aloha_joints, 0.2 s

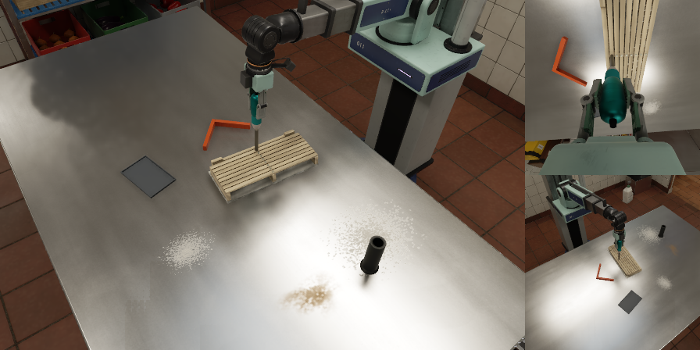R joints -4 99 80 80 0 -96 11, 673 48 204, 6 0 -100, 12 99 0, 34. Torso joints 605. Base. Camera 1202 821 987, -38 -54 -75, -82 58 0
[-0.076, 1.726, 0.080, 0.080, -0.001, -1.673, 0.195, 0.35, 0.605, 0.000, 0.000, 0.000]

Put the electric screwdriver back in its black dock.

[-0.079, 1.731, 0.079, 0.079, -0.007, -1.674, 0.198, 0.25, 0.605, 0.000, 0.000, 0.000]
